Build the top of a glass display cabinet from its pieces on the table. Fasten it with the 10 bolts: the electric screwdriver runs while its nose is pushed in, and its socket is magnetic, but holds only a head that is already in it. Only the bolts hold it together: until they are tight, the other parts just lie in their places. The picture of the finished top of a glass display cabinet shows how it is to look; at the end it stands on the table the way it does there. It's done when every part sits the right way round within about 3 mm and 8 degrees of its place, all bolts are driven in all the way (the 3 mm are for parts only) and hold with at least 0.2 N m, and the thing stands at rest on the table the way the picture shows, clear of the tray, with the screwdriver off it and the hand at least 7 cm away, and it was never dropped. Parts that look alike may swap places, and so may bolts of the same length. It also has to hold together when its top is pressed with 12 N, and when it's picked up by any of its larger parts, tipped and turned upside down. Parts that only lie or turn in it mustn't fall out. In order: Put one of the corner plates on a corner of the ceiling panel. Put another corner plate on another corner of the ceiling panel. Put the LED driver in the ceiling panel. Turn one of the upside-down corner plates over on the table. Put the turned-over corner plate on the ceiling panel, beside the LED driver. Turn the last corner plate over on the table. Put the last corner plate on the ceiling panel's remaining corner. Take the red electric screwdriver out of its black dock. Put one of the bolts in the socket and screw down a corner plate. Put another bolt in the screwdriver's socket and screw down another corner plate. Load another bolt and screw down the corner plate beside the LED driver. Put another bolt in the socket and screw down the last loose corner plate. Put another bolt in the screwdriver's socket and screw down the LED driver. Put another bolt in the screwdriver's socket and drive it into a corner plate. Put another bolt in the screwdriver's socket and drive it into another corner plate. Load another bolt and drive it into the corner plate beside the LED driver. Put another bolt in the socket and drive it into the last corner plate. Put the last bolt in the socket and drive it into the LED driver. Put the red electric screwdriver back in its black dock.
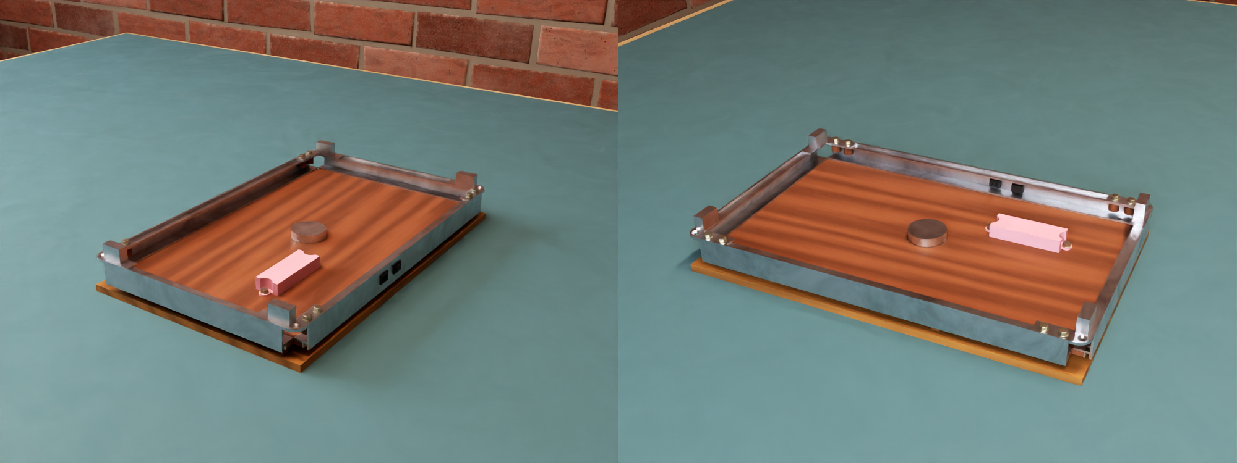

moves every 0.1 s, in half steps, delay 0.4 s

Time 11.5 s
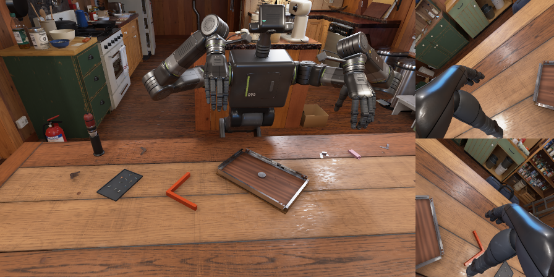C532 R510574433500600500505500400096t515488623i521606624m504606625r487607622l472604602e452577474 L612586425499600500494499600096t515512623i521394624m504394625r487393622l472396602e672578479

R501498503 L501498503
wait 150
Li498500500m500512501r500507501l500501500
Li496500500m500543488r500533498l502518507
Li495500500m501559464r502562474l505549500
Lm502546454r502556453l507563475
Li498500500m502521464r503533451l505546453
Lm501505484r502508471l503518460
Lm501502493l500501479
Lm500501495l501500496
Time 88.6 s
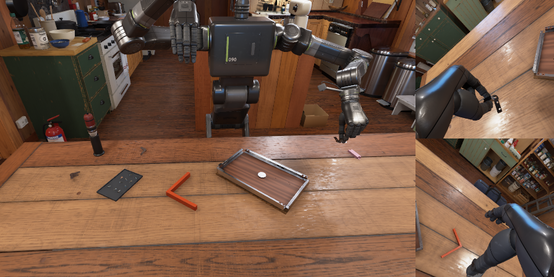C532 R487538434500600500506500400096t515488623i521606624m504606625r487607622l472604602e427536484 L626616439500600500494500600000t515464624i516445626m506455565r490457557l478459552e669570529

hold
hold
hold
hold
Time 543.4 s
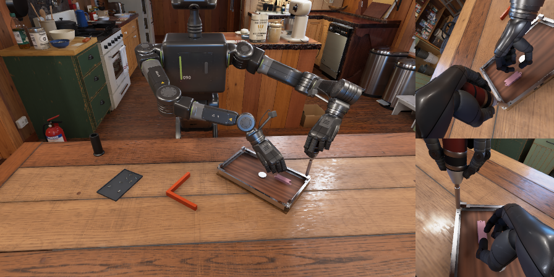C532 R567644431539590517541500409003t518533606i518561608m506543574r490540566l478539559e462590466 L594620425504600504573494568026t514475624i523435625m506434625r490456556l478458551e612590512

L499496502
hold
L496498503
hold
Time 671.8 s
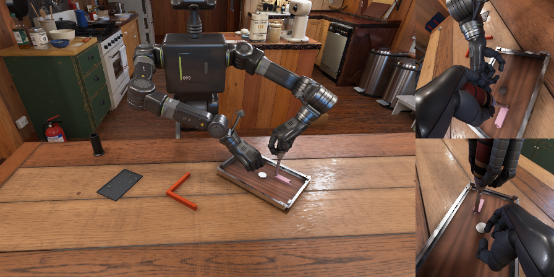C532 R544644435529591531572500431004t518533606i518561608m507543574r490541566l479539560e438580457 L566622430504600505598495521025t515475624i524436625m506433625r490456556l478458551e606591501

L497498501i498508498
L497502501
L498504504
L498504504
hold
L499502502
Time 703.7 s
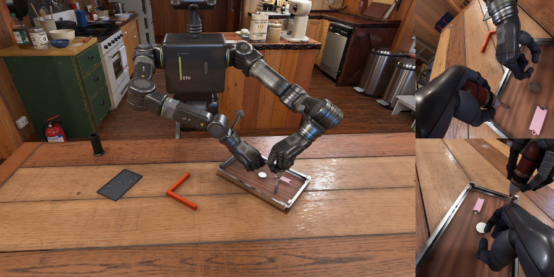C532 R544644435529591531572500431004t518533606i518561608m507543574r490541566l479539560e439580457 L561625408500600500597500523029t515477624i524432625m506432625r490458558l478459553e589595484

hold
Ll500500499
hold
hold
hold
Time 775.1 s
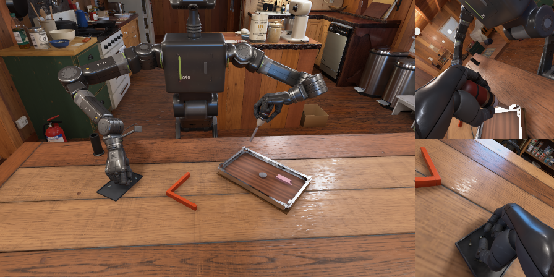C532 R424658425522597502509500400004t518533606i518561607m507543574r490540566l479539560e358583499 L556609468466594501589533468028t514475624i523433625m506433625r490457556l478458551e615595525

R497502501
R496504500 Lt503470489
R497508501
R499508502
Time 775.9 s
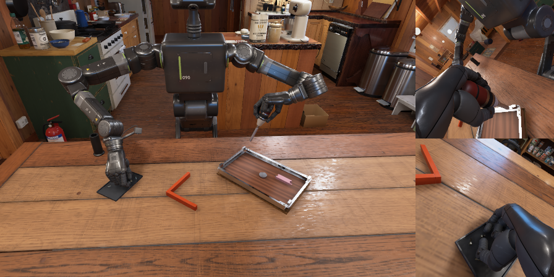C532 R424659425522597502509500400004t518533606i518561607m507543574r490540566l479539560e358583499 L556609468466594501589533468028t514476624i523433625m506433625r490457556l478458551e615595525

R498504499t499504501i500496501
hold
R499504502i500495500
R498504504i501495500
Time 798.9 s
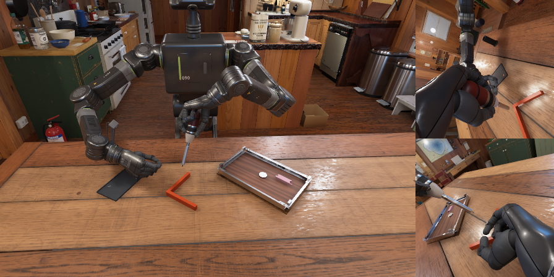C532 R458633423576545547552500415000t517536607i518558608m506543572r490541564l478539559e371600488 L487601426477592468591509459027t515476624i524433626m506433625r490457556l478458551e572593472

R604504481488506521500 L581502466512464497500
R603504480488504521500 L579502465512464497500
R604506481488504521500 L578502462513464495500
R604504481488506521500e598446443 L579502460514464498500
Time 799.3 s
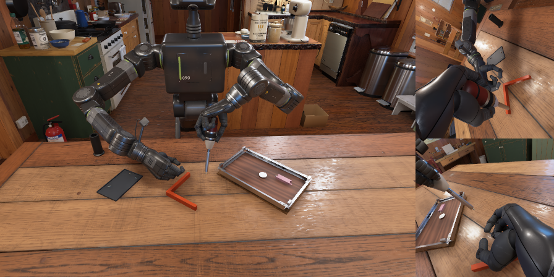C532 R479634419570559541550501413004t517533606i518561608m507543574r490540566l478539560e381596477 L504603419489595472598507484027t515476624i524433626m506433625r490457556l478458551e580591476

R603504480488506521500 L581504461513462500500
R603504480488506521500e613450459 L580504463513462502500
R601504484488506521500 L578502462513464502500e515482505
R601504484488506521500 L579500460513464502500
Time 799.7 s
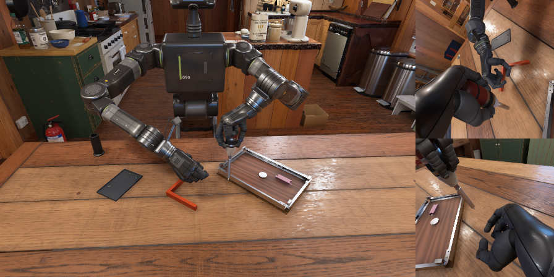C532 R499636415562571534547501412004t517533606i518561608m507543574r490540566l478539560e396587465 L520604412497598479599505509027t515476624i524433626m506433625r490457556l478458551e585589479

R599504483489504519500 L582500459512464503500
R592508484491504518500 L580502463512464503500
R579506487492504516500e608518512 L575500465512466503500
R559510493492504512500e581532517 L563502470512468503500
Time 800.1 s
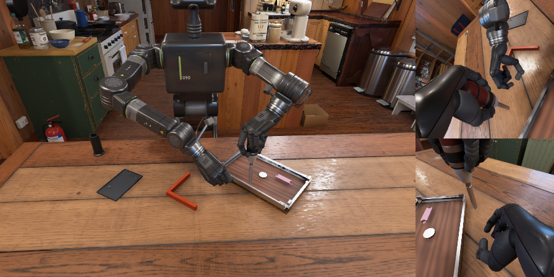C532 R520638411552581526544501410004t517533606i518561608m507543574r490540566l478539560e417578457 L536606404500599489594504534027t515476624i524433626m506433625r490457556l478458551e589587480

R530522497 L552506474510474503500
R509526500498502504500e525538512 L538516481506480501500
L520526492
L504526500
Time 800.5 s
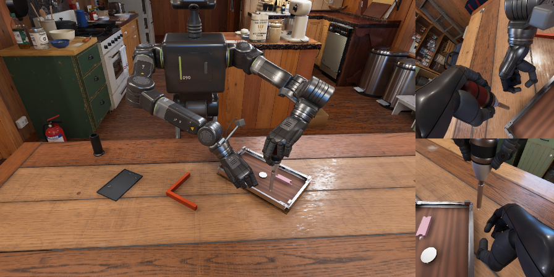C532 R538640407542589520542500409004t517533606i518561608m507543574r490540566l478539560e440577457 L553607396499600498583502556027t515476624i524433626m506433625r490457556l478458551e590583480

L501512503
R498498504
Lt504469489
hold
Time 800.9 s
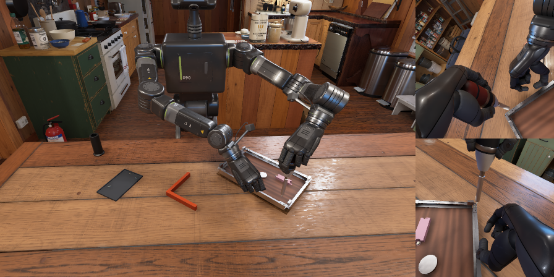C532 R542644406539590518541500409004t517533606i518561608m507543574r490540566l478539560e447583459 L561612392497600503574500567027t515476624i524433626m506433625r490457556l478458551e589584480

hold
hold
hold
hold
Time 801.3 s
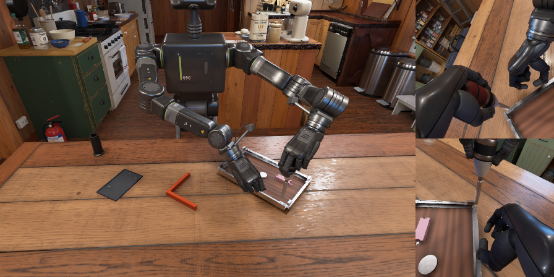C532 R543644406539590518541500409004t517533606i518561608m507543574r490540566l478539560e447583459 L562613392497600502574500567027t515476624i524433626m506433625r490457556l478458551e589584480

hold
hold
hold
hold
Lt503469489
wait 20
Lm500512496
hold
Li498517494
Lm499513495
hold
hold
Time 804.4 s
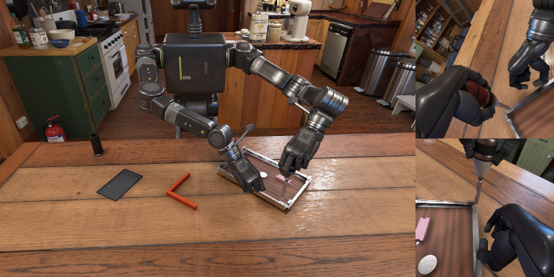C532 R543644406539590518541500409004t517533606i518561608m507543574r490540566l478539560e447584459 L561613392497600502574500567027t515476624i524433626m506433625r490457556l478458551e589584480

hold
hold
hold
hold
hold
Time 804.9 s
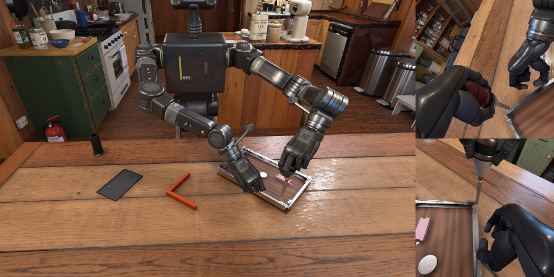C532 R543644406539590518541500409004t517533606i518561608m507543574r490540566l478539560e447584459 L561613392497600502574500567027t515475624i524433626m506433625r490457556l478458551e589584480

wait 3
L496500503t504469489
L496508505
L496514505
L496516503
L497512501
hold
hold
L498494504
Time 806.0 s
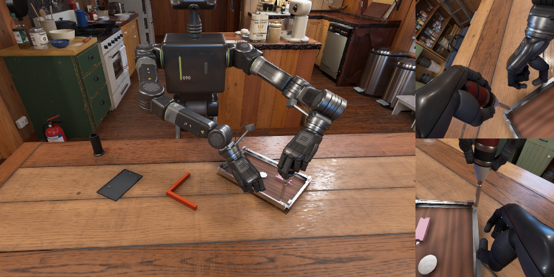C532 R543644406539590518541500409004t517533606i518561608m507543574r490540566l478539560e447584459 L561616392497600502574500567027t515475624i524433626m506433625r490457556l478458551e589585480

hold
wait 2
L498498504
L498500504
L499502502
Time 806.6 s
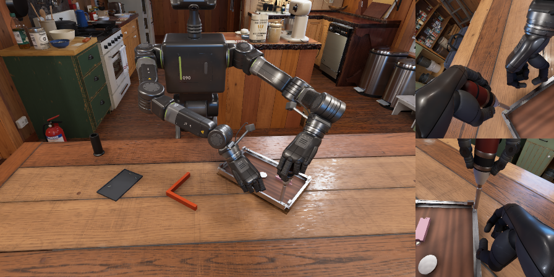C532 R543644406539590518541500409004t517533606i518561608m507543574r490540566l478539560e447584459 L561617392497600502574500567027t515475624i524433626m506433625r490457556l478458551e589586480

L499502502
hold
L498500504
hold
hold
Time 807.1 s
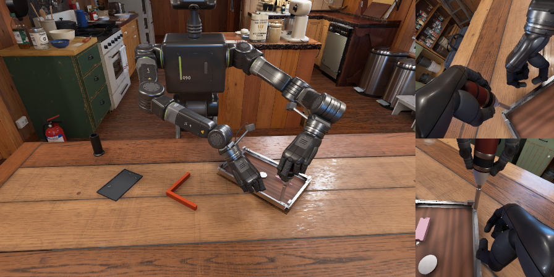C532 R543644406539590518541500409004t517533606i518561608m507543574r490540566l478539560e447584459 L561618392497600502574501567027t515475624i524434625m506433625r490457556l478458551e589586480

L499498502
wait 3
Li497517494
hold
Le483520494
L496496503
hold
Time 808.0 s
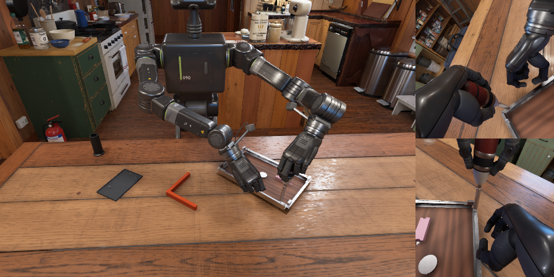C532 R543644406539590518541500409004t517533606i518561608m507543574r490540566l478539560e447584459 L561618392497600502574501567027t515475624i524434625m506433625r490457556l478458551e589586480

hold
hold
hold
hold
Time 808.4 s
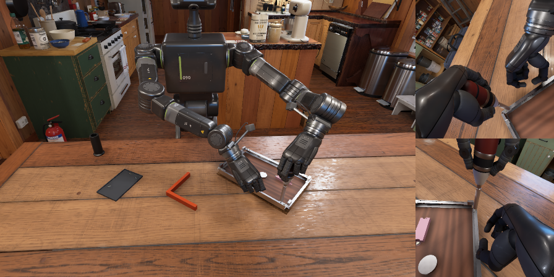C532 R543644406539590518541500409004t517533606i518561608m507543574r490540566l478539560e447584459 L561618392497600502574501567027t515475624i524433625m506433625r490457556l478458551e587589480

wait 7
L499498502
hold
hold
hold
hold
hold
L496496503
hold
hold
L497496501
hold
L496498498
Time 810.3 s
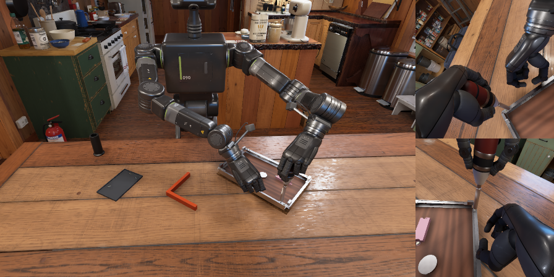C532 R543644406539590518541500409004t517533606i518561608m507543574r490540566l478539560e447584459 L561618392497600502574500567027t515475624i524433625m506433625r490457556l478458551e587589480

hold
L497496501
hold
L498492504
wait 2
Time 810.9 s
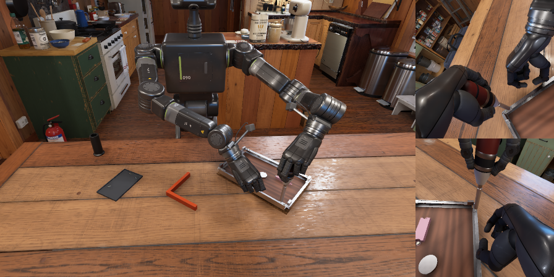C532 R543644406539590518541500409004t517533606i518561608m507543574r490540566l478539560e447584459 L561618392498600503574500567027t515475624i524433625m506433625r490457556l478458551e587589479

Lm501513495
hold
L498496504
Lm499512495
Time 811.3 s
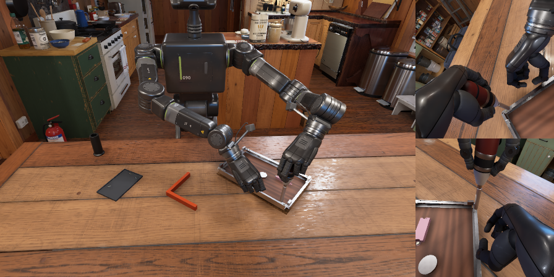C532 R543644406539590518541500409004t517533606i518561608m507543574r490540566l478539560e447583459 L561618392497600502574500567027t515475624i524433625m506433625r490457556l478458551e587589479

hold
Le481516493
L497496501
hold
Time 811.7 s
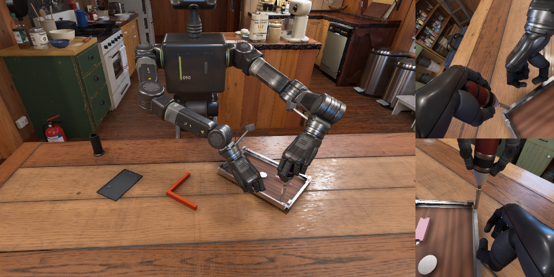C532 R543644406539590518541500409004t517533606i518561608m507543574r490540566l478539560e447583459 L561618392497600502574500567027t515476624i524433625m507433625r490457556l478458551e587589480

hold
L498496504500500500500
hold
hold
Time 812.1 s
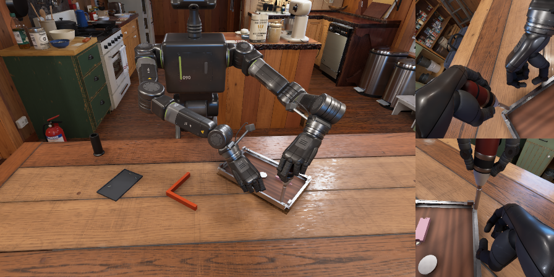C532 R543644406539590518541500409004t517533606i518561608m507543574r490540566l478539560e447583459 L561618392497600502574500567027t515476624i524433625m506433625r490457556l478458551e585591479

L496496503
L496498503
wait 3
L499496502
hold
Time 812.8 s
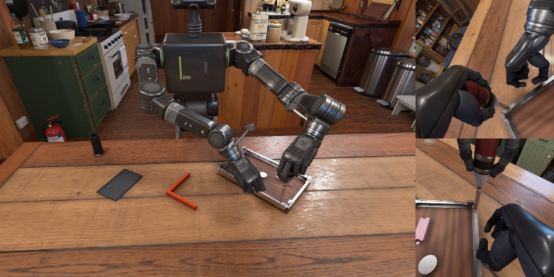C532 R543644406539590518541500409004t517533606i518561608m507543574r490540566l478539560e447583459 L561619392497600503574500568027t515476624i524433625m506433625r490457556l478458551e585591479

L496496503
L496496503
L496498503
hold
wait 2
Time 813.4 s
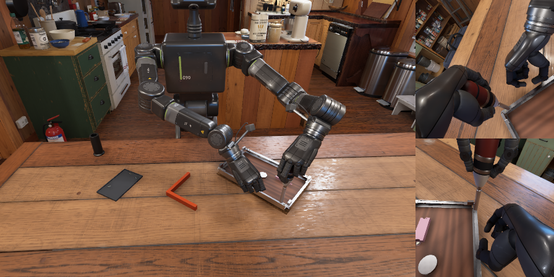C532 R543644406539590518541500409004t517533606i518561608m507543574r490540566l478539560e447583459 L561619392497600502574500567027t515476624i524433625m506433625r490457556l478458551e585592479

hold
L499500502
L499504502
L498508504
L498510504
L499508502
L499508502
hold
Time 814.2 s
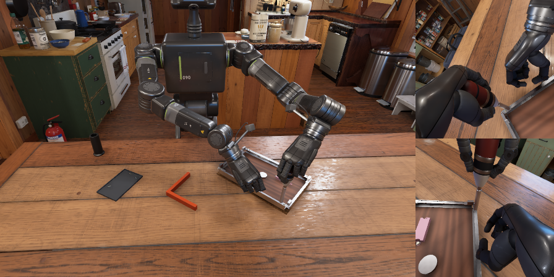C532 R542644406539590518541500409004t517533606i518561608m507543574r490540566l478539560e447584459 L561619392497600502574501567027t515475624i524433625m506433625r490457556l478458551e585592479

hold
hold
L498508504
L498508504500502500500
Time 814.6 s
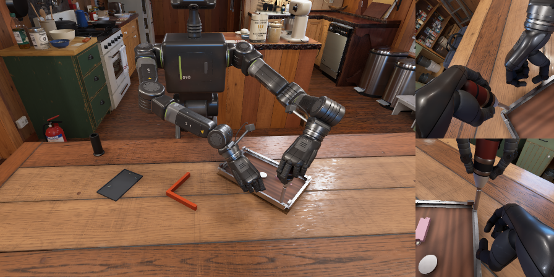C532 R542644406539590518541500409004t517533606i518561608m507543574r490540566l478539560e447584459 L561620392497600502574501567027t515475624i524433625m506433625r490457556l478458551e585592479

hold
hold
hold
L499508502
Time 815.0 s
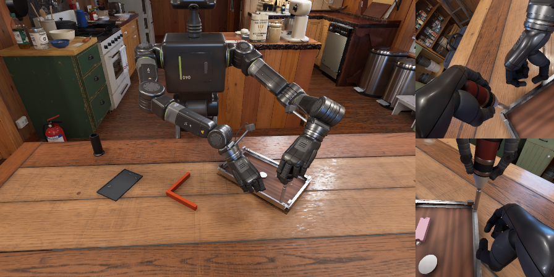C532 R543644406539590518541500409004t517533606i518561608m507543574r490540566l478539560e447584459 L561620392497600502574501567027t515475624i524433625m506433625r490457556l478458551e585592479

hold
hold
hold
hold
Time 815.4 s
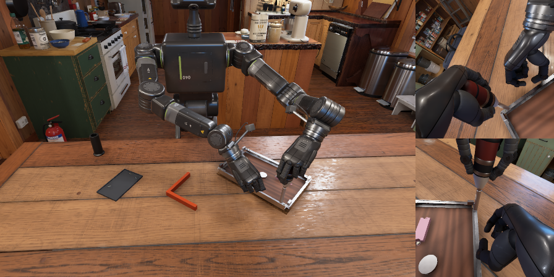C532 R543644406539590518541500409004t517533606i518561608m507543574r490540566l478539560e447584459 L561620392497600502574501567027t515475624i524433625m506433625r490457556l478458551e585592479

L498508504
hold
L498508504500502500500
L499508502
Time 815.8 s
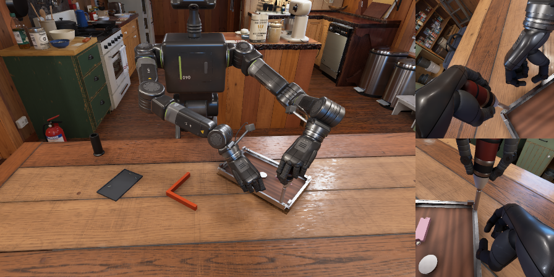C532 R543644406539590518541500409004t517533606i518561608m507543574r490540566l478539560e447584459 L561620392497600502574501567027t515475624i524433625m506433625r490457556l478458551e584592479

hold
hold
hold
L498508504m500512496
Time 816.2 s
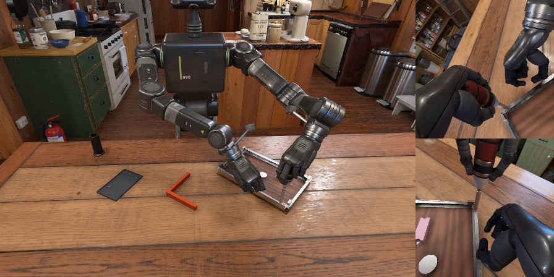C532 R543644406539590518541500409004t517533606i518561608m507543574r490540566l478539560e447584459 L561621392497600502575501566027t515475624i524433625m506433625r490457556l478458551e584592479

hold
hold
L499508502
hold
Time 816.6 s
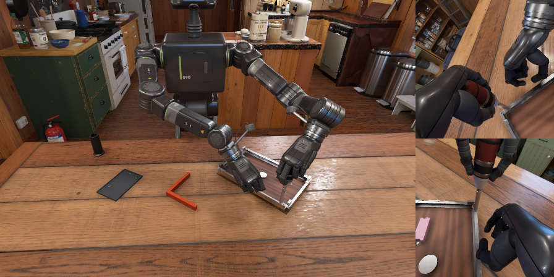C532 R542644406539590518541500409004t517533606i518561608m507543574r490540566l478539560e447584459 L561621392497600502575501566027t515475624i524433625m506433625r490457556l478458551e584592479

Lt500469488m500511496
L497496501500500500500t491469488m500507497
Lt484469488m501505498
Lt482470489m501504499
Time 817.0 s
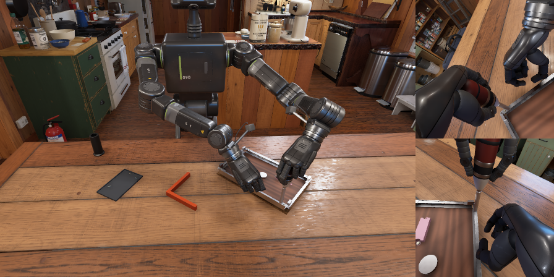C532 R543644406539590518541500409004t517533606i518561608m507543574r490540566l478539560e447584459 L561621392497600502575501566027t521476624i523433625m506435625r490457556l478458551e584592479

L498502504t492470489m501512496
Lm500514495
Li497516495
L503500504497500501500
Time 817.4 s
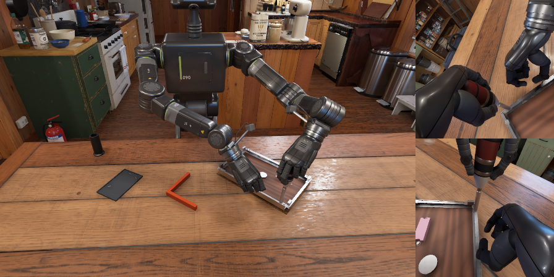C532 R543644406539590518541500409004t517533606i518561608m507543574r490540566l478539560e447584459 L561620391497600502574501567027t517475624i524433625m506432625r490457556l478458551e584592479

L505498509494500504500
L509498513492500507500t499470489
L513500515489500510500
L516500517485500513500
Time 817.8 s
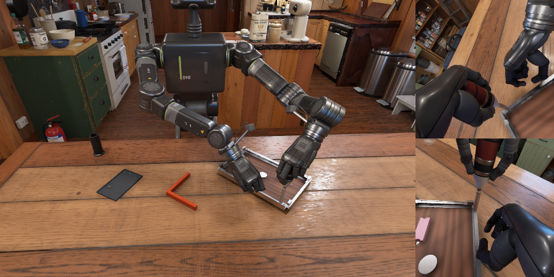C532 R542644406539590518541500409004t517533606i518561608m507543574r490540566l478539560e447584459 L561620392497600502575501567028t515475624i524433625m507431626r490457556l478458551e584592479

L518502518484500515500
L518502518486500515500
L518502518486500515500
L518502518484500515500
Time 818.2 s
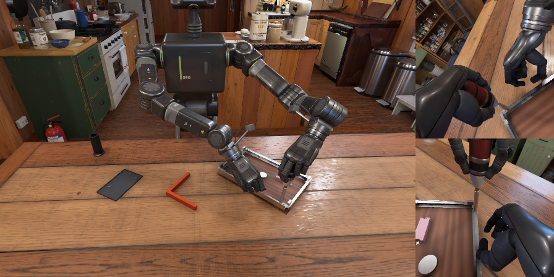C532 R543644406539590518541500409004t517533606i518561608m507543574r490540566l478539560e447584459 L563620394490599495574511566028t515475624i523433625m507431626r490457556l478458551e589596484

L516502519485500513500
L514502518485500513500
L513500515488500512500
L510494511491500509500
